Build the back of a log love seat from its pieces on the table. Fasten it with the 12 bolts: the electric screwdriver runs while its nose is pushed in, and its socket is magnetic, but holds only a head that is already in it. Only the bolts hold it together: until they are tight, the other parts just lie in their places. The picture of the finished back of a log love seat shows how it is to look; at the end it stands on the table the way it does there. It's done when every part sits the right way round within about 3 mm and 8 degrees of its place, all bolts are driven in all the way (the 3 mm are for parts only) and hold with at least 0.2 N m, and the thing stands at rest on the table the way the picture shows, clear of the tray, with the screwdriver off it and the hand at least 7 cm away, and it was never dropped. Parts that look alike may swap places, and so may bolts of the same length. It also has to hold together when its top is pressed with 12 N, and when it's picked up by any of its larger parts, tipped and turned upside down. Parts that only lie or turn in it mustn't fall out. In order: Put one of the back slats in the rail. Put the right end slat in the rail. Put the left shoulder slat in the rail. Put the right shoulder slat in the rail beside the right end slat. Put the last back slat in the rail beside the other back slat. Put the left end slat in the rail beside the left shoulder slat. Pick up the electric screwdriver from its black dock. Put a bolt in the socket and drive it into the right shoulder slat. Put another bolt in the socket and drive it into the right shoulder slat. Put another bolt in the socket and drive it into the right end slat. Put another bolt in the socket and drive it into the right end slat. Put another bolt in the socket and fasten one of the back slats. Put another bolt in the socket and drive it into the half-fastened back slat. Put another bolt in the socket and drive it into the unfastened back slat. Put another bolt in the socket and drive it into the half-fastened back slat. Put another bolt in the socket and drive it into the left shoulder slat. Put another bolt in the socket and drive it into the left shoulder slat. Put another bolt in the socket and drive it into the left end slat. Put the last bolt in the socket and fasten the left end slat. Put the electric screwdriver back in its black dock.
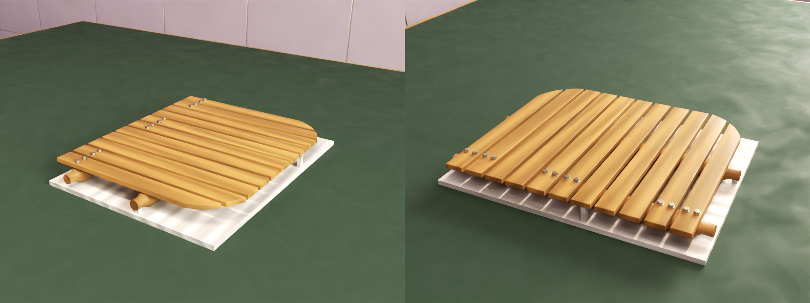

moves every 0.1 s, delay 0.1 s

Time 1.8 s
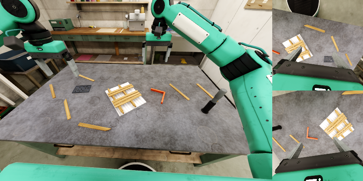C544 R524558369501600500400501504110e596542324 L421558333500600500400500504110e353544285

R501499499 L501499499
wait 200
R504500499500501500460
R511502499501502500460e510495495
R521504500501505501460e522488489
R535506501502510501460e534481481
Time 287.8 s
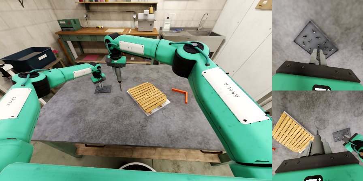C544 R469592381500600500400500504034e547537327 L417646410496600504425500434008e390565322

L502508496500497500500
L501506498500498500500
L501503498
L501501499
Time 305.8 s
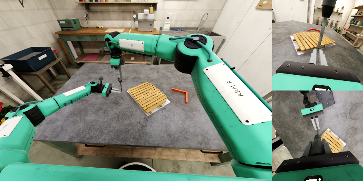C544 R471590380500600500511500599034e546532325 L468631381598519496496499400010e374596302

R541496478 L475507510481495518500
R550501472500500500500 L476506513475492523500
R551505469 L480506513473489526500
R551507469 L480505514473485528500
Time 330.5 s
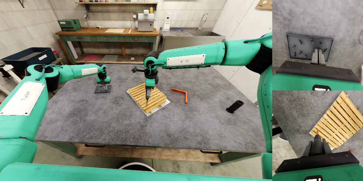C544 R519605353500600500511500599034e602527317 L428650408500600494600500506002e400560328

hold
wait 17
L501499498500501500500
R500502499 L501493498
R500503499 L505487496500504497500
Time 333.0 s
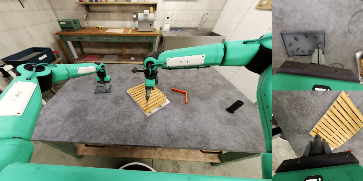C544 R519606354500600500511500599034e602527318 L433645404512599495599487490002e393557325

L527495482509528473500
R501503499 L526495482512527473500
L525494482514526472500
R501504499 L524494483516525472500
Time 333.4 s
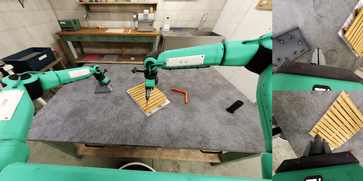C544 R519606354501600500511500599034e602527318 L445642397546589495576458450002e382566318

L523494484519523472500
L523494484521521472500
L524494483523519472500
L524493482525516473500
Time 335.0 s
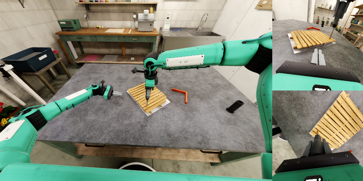C544 R519607354501600500511500599034e601527318 L471636378598520497497499400002e374602300

hold
hold
hold
hold
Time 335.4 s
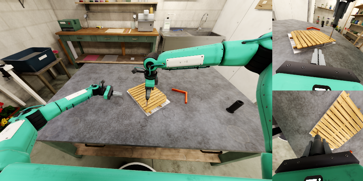C544 R519607354501600500511500599034e601527318 L471636378598520497497499400002e374602300

hold
R501503499
hold
hold
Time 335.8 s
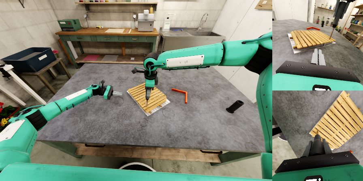C544 R519607354501600500511500599034e601527318 L471636378598520497497499400002e374602300

R501503499
R501504499
hold
hold
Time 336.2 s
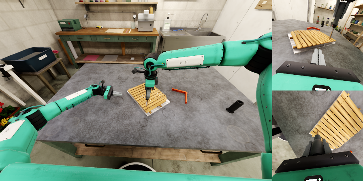C544 R519607354501600500511500599034e601527318 L471636378598520497497499400002e374602300

hold
hold
hold
hold
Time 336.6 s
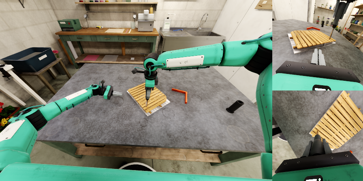C544 R519607354500600500511500599034e601527318 L471636378598520497497499400002e374602300

R501504499
hold
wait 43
R501502499
R501498499
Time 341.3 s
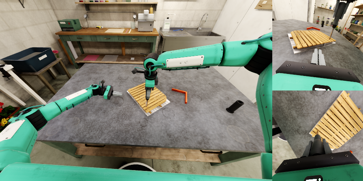C544 R519607354500600500511500599034e601528318 L471636378598520497497499400002e374602300

R500497500499500499500
R498499503497500498500
R495501507494500496500 L500499499501500500500
R493502511490500494500
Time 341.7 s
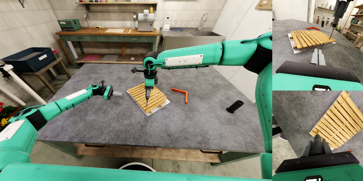C544 R519606354502600498511502599034e600527319 L471636378598520497497499400002e374602300

R492503513489500492500
R491504513488500492500
R491504513489500492500
R492505512489500493500
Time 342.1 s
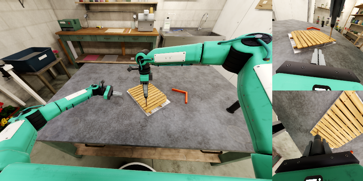C544 R515607360512598482512517598034e587531324 L471636378598520497497500400002e374602300

R494505511490500494500
R495505508493499495500
R497502504496499497500
R499499501
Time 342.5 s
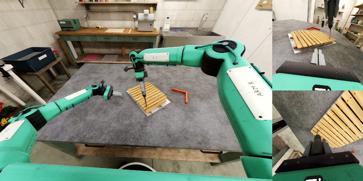C544 R512609365522592468514530594034e573537328 L471636378598520497497500400002e374602300

R501492499
R501483499
R496473500500496502500
R489467503500488506500e491487497
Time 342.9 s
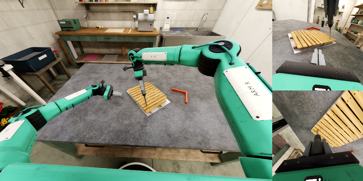C544 R511606365523592467514531594034e571536328 L471636378598520497497500400002e374602300

R482467506500479510500
R476473508500471513500
R473483509501467514500
R472488511502464515500
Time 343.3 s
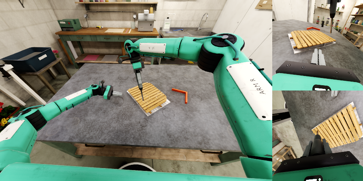C544 R504594368519594473484531594034e567531327 L471636378598520497497500400002e374602300

R472491511503463514500
R472493511503463513500
R472494510504463512500
R472493510505462510500e482503500
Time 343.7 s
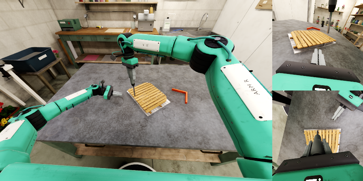C544 R490590374510598485427518567034e560534327 L471636378598520497497500400002e374602300

R472492510506463509500
R469493509506465508500
R470497509505470506500 L501499499
R474501508505478504500
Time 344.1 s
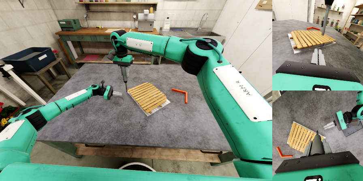C544 R478588378503600495404504527034e554535327 L471636378598520497497500400002e374602300

R482506506503486502500
R492509503502493501500
R499507500
hold
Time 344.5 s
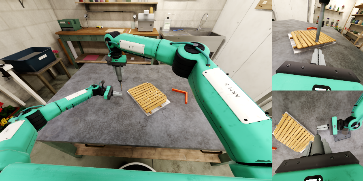C544 R470591381500600500400500504034e547538327 L471636378598520497497500400002e375602300

hold
hold
R501499499
hold
hold
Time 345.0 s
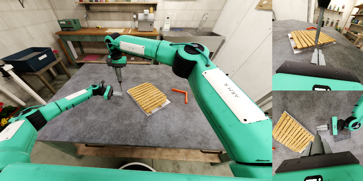C544 R470592381500600501400500504034e548538327 L471636378598520497497500400002e374602300

hold
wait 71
L501497500
L500495503
L500493505
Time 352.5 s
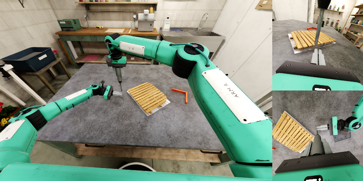C544 R470592381500600501400500504034e548538327 L471636378598520497497500400002e375602300

L500492506
L500492505
L500492502
L501494500
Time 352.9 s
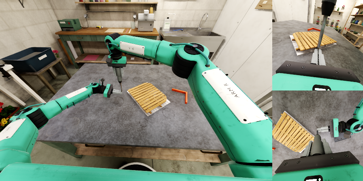C544 R470592381500600501400500504034e547538327 L470633381598520497497500400002e375601301

L501495499
hold
hold
R501498498500511500500 L500498499
